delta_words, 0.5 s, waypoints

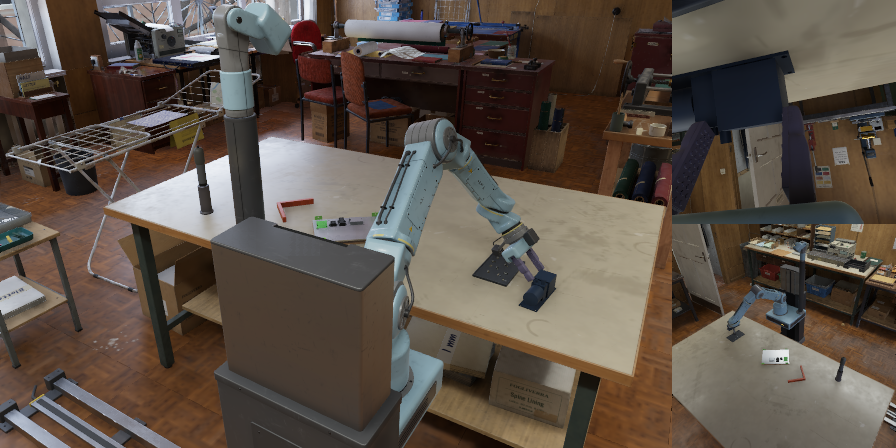R 513 730 1207, 54 71 -46, 65 0 76, 55. Base. Camera 1543, -1 44 90, 100 2 0

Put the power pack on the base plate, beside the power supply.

R left 4 up 39 away 5 tipaway 0 open 1 B500500500
